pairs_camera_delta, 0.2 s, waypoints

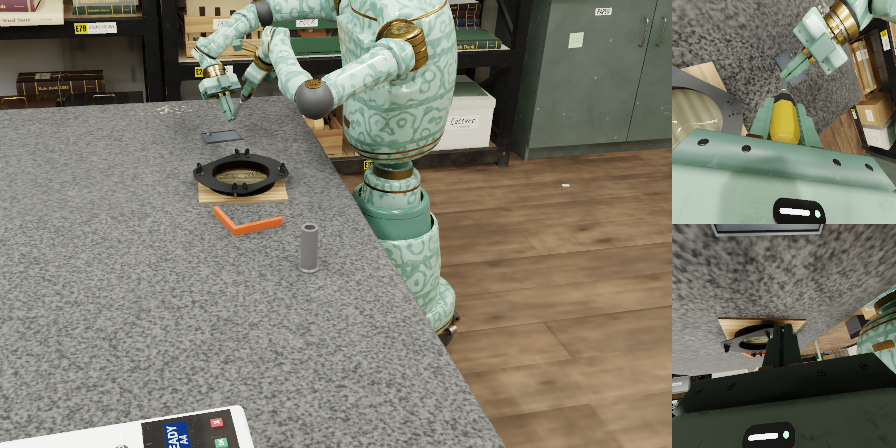R -312 -319 2417, 36 93 -7, 80 -26 55, 2. L -242 -381 2285, -41 43 80, 44 -68 59, 29. Base. Camera 975, 4 -88 -47

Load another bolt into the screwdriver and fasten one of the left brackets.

R: position x=+0 y=-1 z=-1 rotation rx=-0.2 ry=+0.0 rz=-0.2 grip=-2 | L: position x=+0 y=+0 z=+1 rotation rx=-9.0 ry=+9.1 rz=+17.3 grip=-10
